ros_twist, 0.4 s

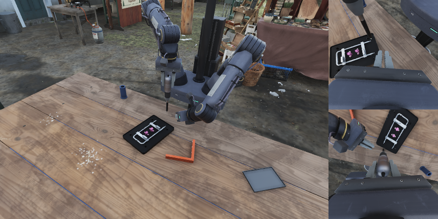R 444 -14 1042, -1 0 -100, 33 -94 0, 34. L 442 56 865, -37 -67 -65, -80 58 -14, 7. Base. Camera 1104 316 1474, -69 -36 -63, -48 88 2

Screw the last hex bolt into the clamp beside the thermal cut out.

right_twist: {linear: {x: 0.181, y: -0.081, z: -0.064}, angular: {x: 0.00, y: 0.00, z: 0.00}}
right_gripper: {position: 0.000}
left_twist: {linear: {x: 0.010, y: 0.075, z: -0.018}, angular: {x: 0.99, y: -0.86, z: -0.45}}
left_gripper: {position: 0.009}
cmd_vel: {linear: {x: 0.000, y: 0.000}, angular: {z: 0.000}}
